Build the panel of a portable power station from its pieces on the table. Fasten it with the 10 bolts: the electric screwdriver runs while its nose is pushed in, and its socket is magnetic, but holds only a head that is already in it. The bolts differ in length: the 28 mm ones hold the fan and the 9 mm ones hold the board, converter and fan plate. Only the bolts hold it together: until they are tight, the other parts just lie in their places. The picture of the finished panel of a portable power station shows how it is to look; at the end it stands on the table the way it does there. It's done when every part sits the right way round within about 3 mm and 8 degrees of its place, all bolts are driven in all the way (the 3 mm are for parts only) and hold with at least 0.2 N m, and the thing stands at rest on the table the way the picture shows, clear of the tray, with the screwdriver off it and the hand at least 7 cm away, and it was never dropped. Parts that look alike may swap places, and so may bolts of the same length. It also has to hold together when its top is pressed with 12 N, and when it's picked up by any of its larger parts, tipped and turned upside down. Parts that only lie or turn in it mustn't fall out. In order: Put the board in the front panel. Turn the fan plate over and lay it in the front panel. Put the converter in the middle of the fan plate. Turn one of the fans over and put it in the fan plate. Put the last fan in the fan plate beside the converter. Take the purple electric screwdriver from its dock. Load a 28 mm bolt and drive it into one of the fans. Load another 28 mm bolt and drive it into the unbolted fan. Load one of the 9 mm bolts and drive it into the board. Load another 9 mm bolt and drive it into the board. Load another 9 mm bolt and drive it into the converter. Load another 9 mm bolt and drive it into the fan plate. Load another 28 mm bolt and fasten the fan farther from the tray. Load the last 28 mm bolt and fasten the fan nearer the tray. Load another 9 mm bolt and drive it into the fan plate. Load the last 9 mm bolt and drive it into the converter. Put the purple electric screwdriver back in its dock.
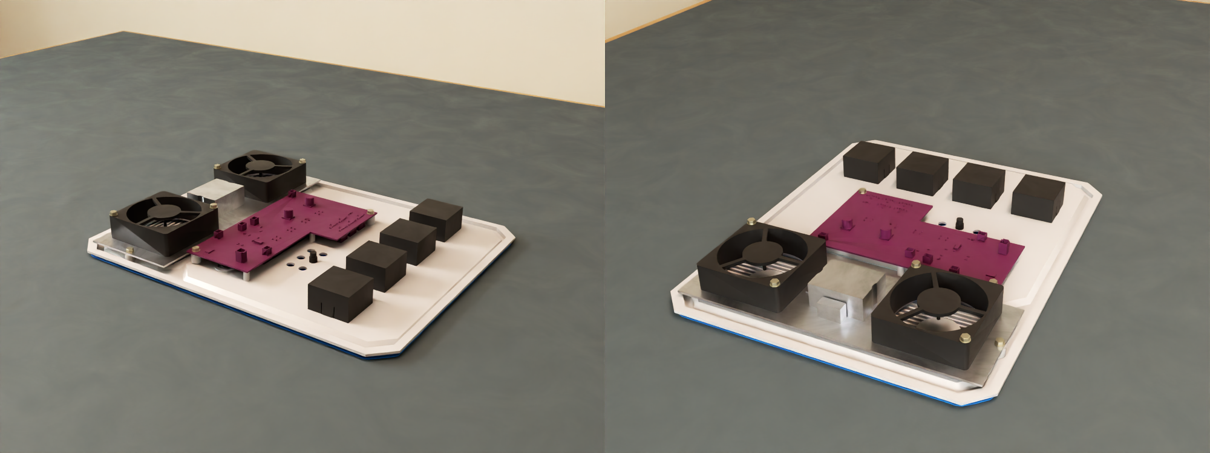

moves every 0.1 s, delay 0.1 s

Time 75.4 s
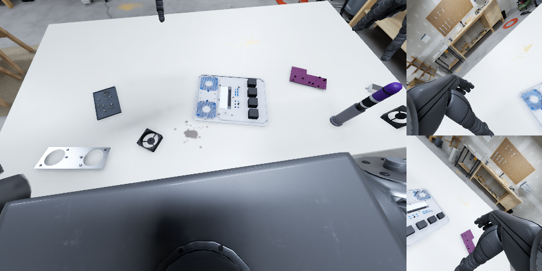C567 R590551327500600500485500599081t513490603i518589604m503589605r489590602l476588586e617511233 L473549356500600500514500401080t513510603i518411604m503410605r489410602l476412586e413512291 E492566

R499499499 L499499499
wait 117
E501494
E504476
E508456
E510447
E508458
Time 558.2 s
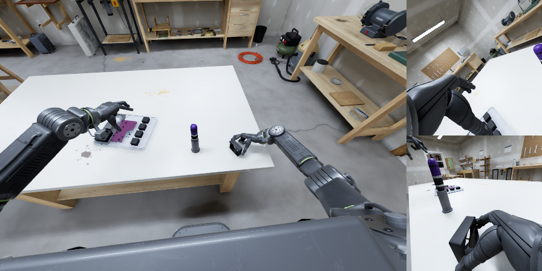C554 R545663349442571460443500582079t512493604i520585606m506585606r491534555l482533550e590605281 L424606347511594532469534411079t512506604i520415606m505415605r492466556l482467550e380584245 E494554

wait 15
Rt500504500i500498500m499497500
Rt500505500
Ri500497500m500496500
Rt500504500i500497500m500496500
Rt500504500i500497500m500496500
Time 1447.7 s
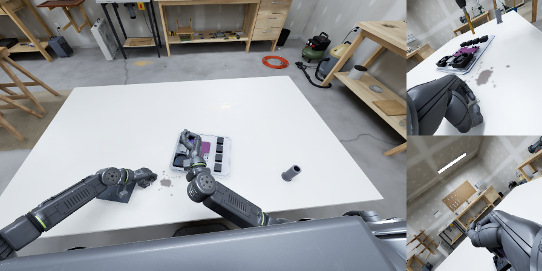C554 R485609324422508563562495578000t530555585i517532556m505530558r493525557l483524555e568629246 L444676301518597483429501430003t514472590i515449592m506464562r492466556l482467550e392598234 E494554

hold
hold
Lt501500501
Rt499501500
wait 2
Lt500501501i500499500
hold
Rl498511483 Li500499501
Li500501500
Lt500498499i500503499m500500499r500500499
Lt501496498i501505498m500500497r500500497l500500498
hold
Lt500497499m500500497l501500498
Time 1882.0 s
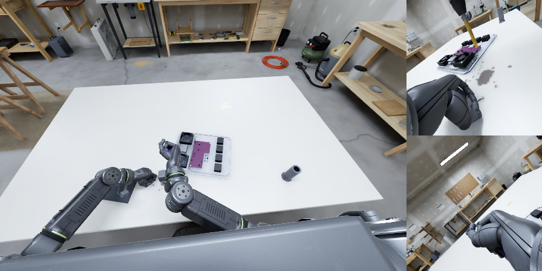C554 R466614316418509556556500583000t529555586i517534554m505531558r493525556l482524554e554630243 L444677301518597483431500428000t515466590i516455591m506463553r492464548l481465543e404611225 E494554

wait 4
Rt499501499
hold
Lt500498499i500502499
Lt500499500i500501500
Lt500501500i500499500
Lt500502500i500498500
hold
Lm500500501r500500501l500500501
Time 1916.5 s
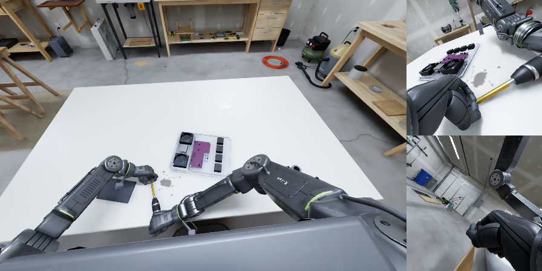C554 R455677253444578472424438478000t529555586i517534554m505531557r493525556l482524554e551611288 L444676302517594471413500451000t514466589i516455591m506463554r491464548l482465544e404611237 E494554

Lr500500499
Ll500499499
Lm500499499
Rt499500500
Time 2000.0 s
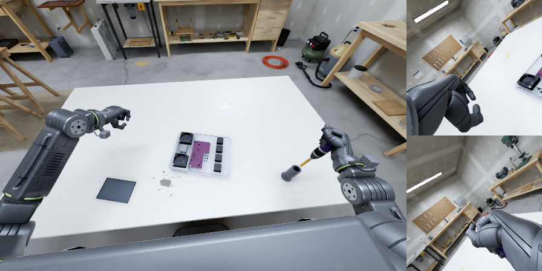C554 R600597322441509580581500559000t529555586i517535553m505531557r492525556l482524554e603601199 L428614342509597525469526408002t515472591i515449591m506464562r492466556l482467550e395600243 E494554

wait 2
Rr499510487
hold
Rr500510487
hold
R499501498
R497503498
R496504498
R495505498
R497506498
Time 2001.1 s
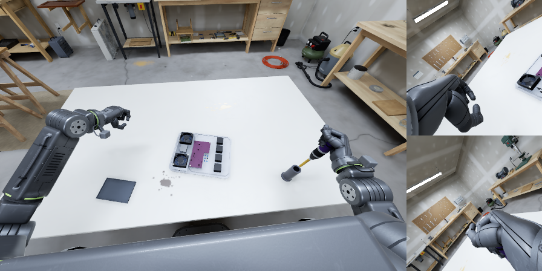C554 R599598322441509580581500559000t529555586i517535553m505531557r493525556l482524554e602602199 L428614342509597525469526408002t515472591i515449591m506464562r492466556l482467550e395600243 E494554

R498507498
R500507498
R500507498
R500507498l500511485
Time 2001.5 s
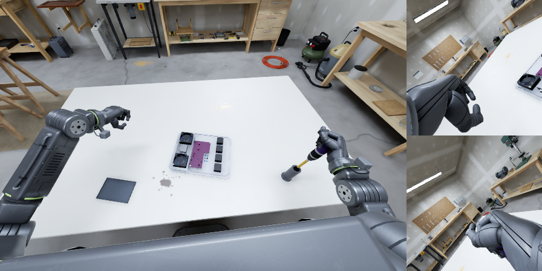C554 R599600321441509580581500559000t529555586i517535553m505531557r493525556l482524554e601603198 L428614342509597525469526408002t515472591i515449591m506464562r492466556l482467550e395600243 E494554

R500507498
R500507499
R500507499
R500507499
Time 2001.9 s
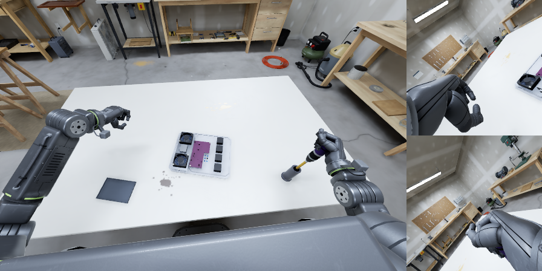C554 R599602321441509580581500559000t529555586i517535553m505531557r493525556l482524554e601603198 L428614342509597525469526408002t515472591i515449591m506464562r492466556l482467550e395600243 E494554

R500507499
R500507499
R500507499
R500507499
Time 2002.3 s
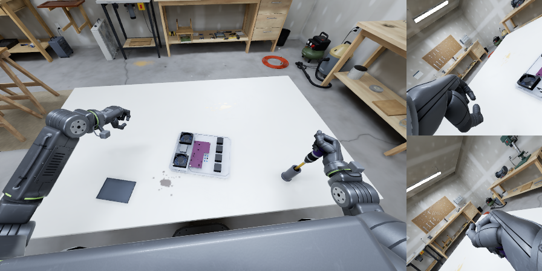C554 R599605321441509580581500559000t529555586i517535553m505531557r493525556l482524554e600603198 L428614342509597525469526408002t515472591i515449591m506464562r492466556l482467550e395600243 E494554

R500507498
R500507498m499507487r499510488
R500507498
R500507499
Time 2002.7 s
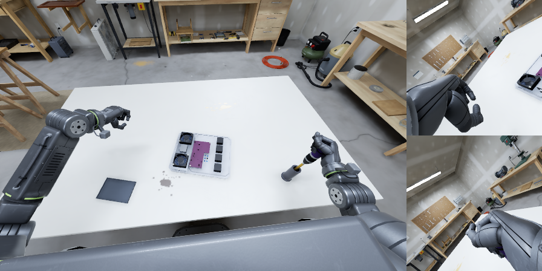C554 R599607321441509580581500559000t529555586i517535553m505531557r493525556l482524554e600603198 L428614342509597525469526408002t515472591i515449591m506464562r492466556l482467550e395600243 E494554

R500507499
R500507499
R500507499
R500506498
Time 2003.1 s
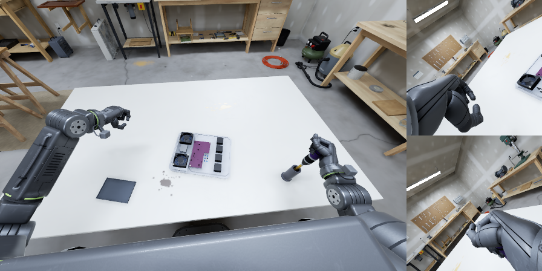C554 R599610321441509580581500559000t529555586i517535553m504531557r493525556l482524554e600604199 L428614342509597525469526408002t515472591i515449591m506464562r492466556l482467550e395600243 E494554

R500506498
R500507498
R500507499l499510485
R500507499
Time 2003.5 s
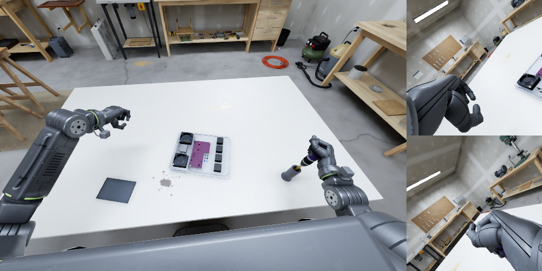C554 R599612321441509580581500559000t529555586i517535553m504531557r493525556l482524554e600604199 L428614342509597525469526408002t515472591i515449591m506464562r492466556l482467550e395600243 E494554

R499507499
R499507499m500508488
R500508499
R500507499
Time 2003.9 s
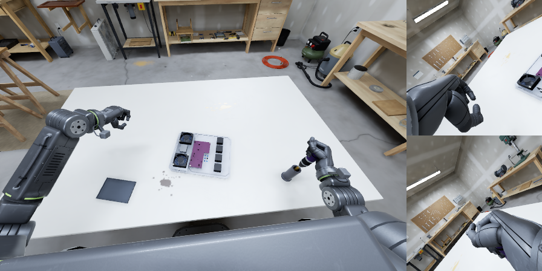C554 R599615321441509580581500559000t529555586i517535553m504531557r493525556l482524554e600604199 L428614342509597525469526408002t515472591i515449591m506464562r492466556l482467550e395600243 E494554

R500507499
R500507499
R500507499
R500507498
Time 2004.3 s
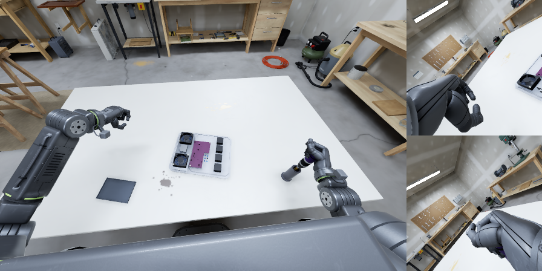C554 R599617321441508580581500559000t529555586i517535553m505531557r493525556l482524554e599605199 L428614342509597525469526408002t515472591i515449591m506464562r492466556l482467550e395600243 E494554

R500507498
R500507498
R500507499
R500507499i499506495
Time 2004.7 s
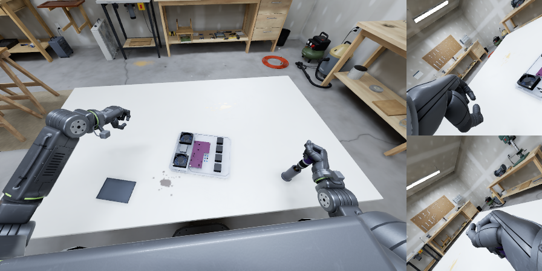C554 R599620321441508580581500559000t529555586i517535553m505531557r493525556l482524554e599605200 L428614342509597525469526408002t515472591i515449591m506464562r492466556l482467550e395600243 E494554

R500507499
R500507499l500511485
R500507499
R500507499
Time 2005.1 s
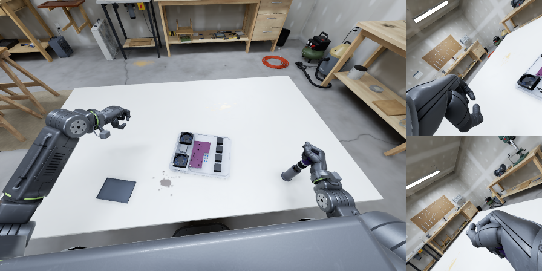C554 R599622321441508580581500559000t529555586i517535553m505531557r493525556l482524554e599605200 L428614342509597525469526408002t515472591i515449591m506464562r492466556l482467550e395600243 E494554

R500506498
R500506498
R500505498
R500505499
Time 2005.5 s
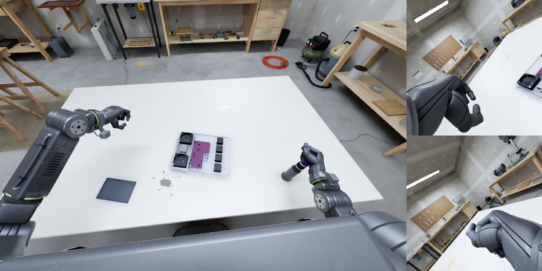C554 R599624321441509580581500559000t529555586i517535553m505531557r493525556l482524554e599606201 L428614342509597525469526408002t515472591i515449591m506464562r492466556l482467550e395600243 E494554

R500505499
R500505499
R500505498
R500498499
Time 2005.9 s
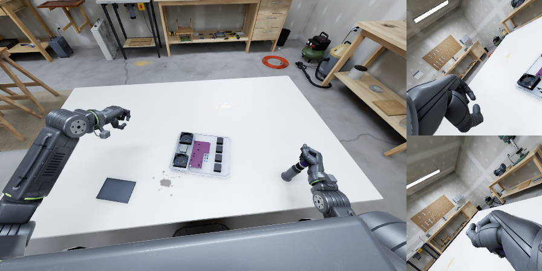C554 R599626321441509580580499559000t529555586i517535553m505531557r493525556l482524554e600606201 L428614342509597525469526408002t515472591i515449591m506464562r492466556l482467550e395600243 E494554

hold
R499496498
hold
hold
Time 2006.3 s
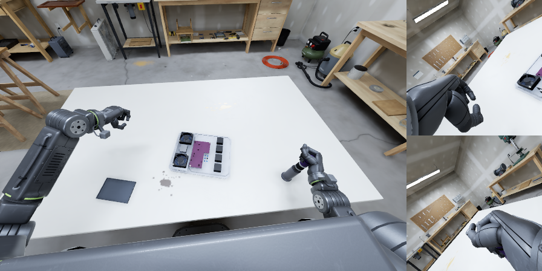C554 R599626321441509580580499559000t529555586i517535553m505531557r493525556l482524554e600606201 L428614342509597525469526408002t515472591i515449591m506464562r492466556l482467550e395600243 E494554

hold
hold
hold
R500499499
hold
hold
hold
hold
hold
Rl499510485
hold
hold
Rm499508488
hold
hold
hold
hold
hold
hold
hold
hold
hold
hold
hold
hold
hold
hold
hold
Rl500511485
hold
hold
hold
hold
hold
hold
hold
hold
hold
hold
hold
hold
hold
hold
hold
hold
hold
Rm500508489
hold
hold
hold
Rl499510485
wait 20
Rm499508488l500511485
hold
hold
hold
hold
hold
hold
hold
hold
hold
hold
hold
hold
hold
hold
hold
hold
hold
R500499499
R501499499m500508488
R501500500l499510485
R501501500
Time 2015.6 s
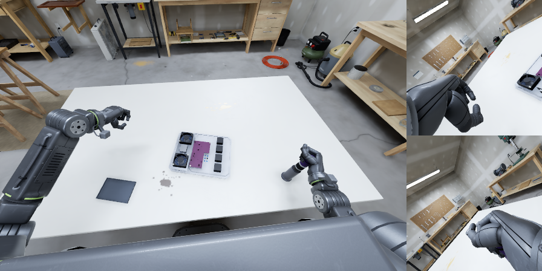C554 R599626322441509580580499559000t529555586i517535553m505531557r493525556l482524554e600606201 L428614342509597525469526408002t515472591i515449591m506464562r492466556l482467550e395600243 E494554

R501501500
R501502499
R501502499
R500502499
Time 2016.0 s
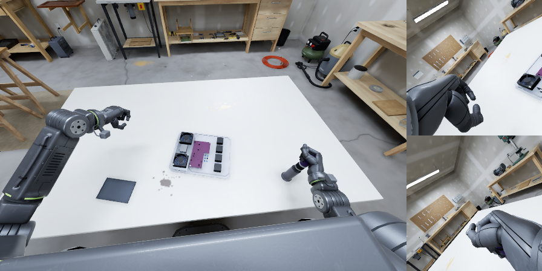C554 R599627322441509580581500559000t529555586i517535553m505531557r493525556l482524554e600606202 L428614342509597525469526408002t515472591i515449591m506464562r492466556l482467550e395600243 E494554

hold
hold
R500499499
hold
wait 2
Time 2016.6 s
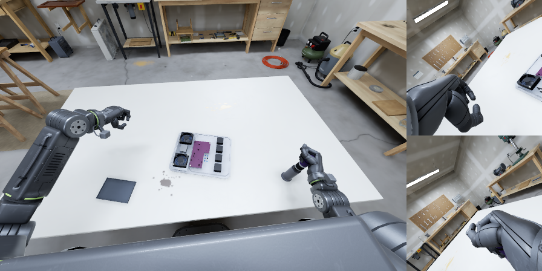C554 R599627322441509580581500559000t529555586i517535553m505531557r493525556l482524554e600606202 L428614342509597525469526408002t515472591i515449591m506464562r492466556l482467550e395600243 E494554

hold
hold
Rl500511485
hold
hold
hold
Rr500510487
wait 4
Rr499510487
hold
hold
Ri500500501m500503497r499505495l499507492
Rt507504499i500501507m500502500r499505497
Rt517512495i501511523m500509516r499507507l498506497
R501500499t523520487i502523529m499523527r498518520l497510507
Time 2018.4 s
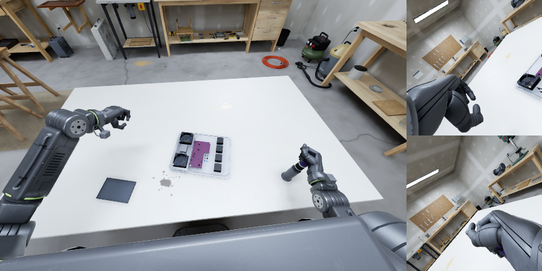C554 R599627322441509580581500559000t532556586i517535557m505532560r492526558l481526556e600606202 L428614342509597525469526408002t515472591i515449591m506464562r492466556l482467550e395600243 E494554

Rt518521483i502528525m499535531r497531527l494521515
Rt510516483i501521513m499531521r497530522l493526516
Rt503509489i500510505r499524512l495522511
Rt500504496i500507503m500509502r499513504l496517505
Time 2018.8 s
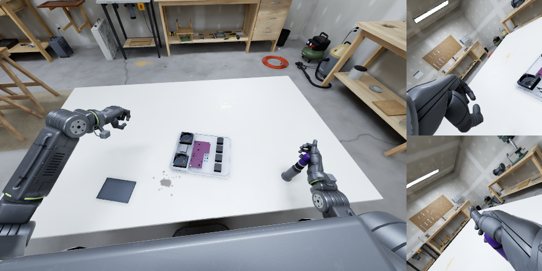C554 R599627322441509580581500559000t555578569i519562586m504565592r489555586l476547574e600606202 L428614342509596525469526408002t515472591i515449591m506464562r492466556l482467550e395600243 E494554

Rt499501500r500508502l498508502
Rt499501501l499503500
Ri500501500
Rl500499500
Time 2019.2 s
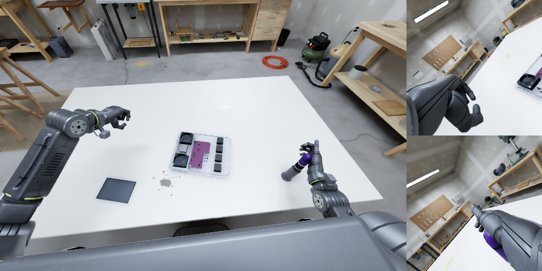C554 R599627322441509580581500559000t554580567i519567589m504570593r489566589l473558576e600606202 L428614342509597525469526408002t515472591i515449591m506464562r492466556l482467550e395600243 E494554

hold
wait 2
R502498492
R504497481
R514496471
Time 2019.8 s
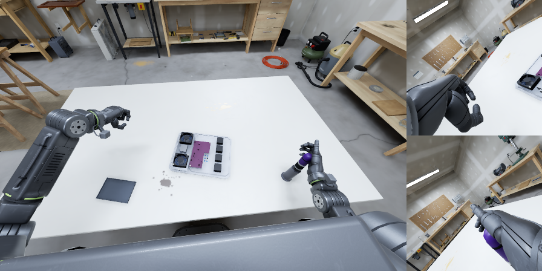C554 R599627322441509580581500559000t554581567i519567588m504570593r489566589l473558577e600606202 L428614342509597525469526408002t515472591i515449591m506464562r492466556l482467550e395600243 E494554

R527496467
R535495468
R537496472
R532496477
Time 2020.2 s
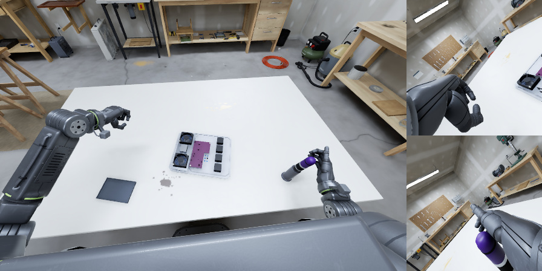C554 R606626313441509580581500559000t554581567i519567588m504570593r489566589l473558577e604597196 L428614342509596525469526408002t515472591i515449591m506464562r492466556l482467550e395600243 E494554

R526496482501500500500
R517497487
hold
hold
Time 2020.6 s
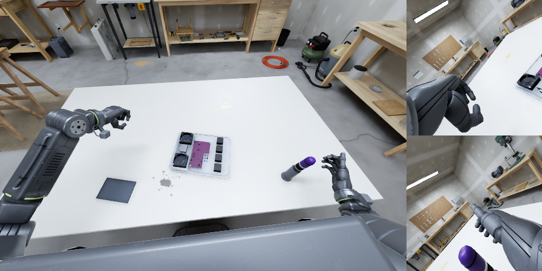C554 R614625307441509580581499559000t554581567i519567588m504570593r489566589l473558577e609589194 L428614342509596525469526408002t515472591i515449591m506464562r492466556l482467550e395600243 E494554

hold
hold
hold
hold
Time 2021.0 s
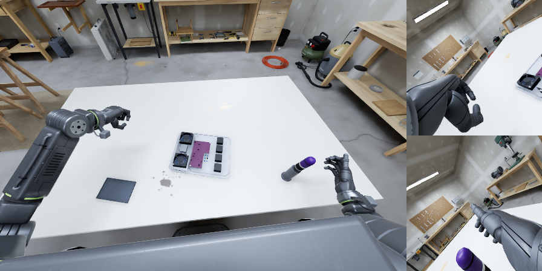C554 R615625306441509580581499559000t554581567i519567588m504570593r489566589l473558577e610588194 L428614342509597525469526408002t515472591i515449591m506464562r492466556l482467550e395600243 E494554

hold
hold
hold
hold
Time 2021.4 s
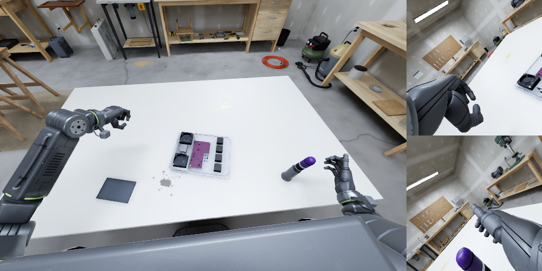C554 R615625306441509580581499559000t554581567i519567588m504570593r489566589l473558577e610588194 L428614342509597525469526408002t515472591i515449591m506464562r492466556l482467550e395600243 E494554

hold
hold
hold
hold
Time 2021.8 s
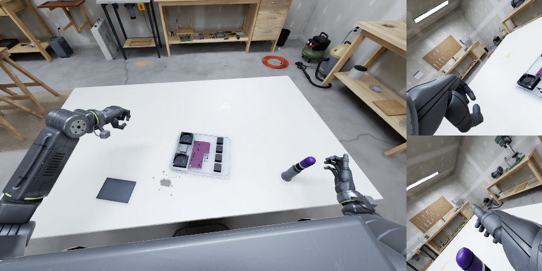C554 R615625306441509580581499559000t554581567i519567588m504570593r489566589l473558577e610588194 L428614342509597525469526408002t515472591i515449591m506464562r492466556l482467550e395600243 E494554

done
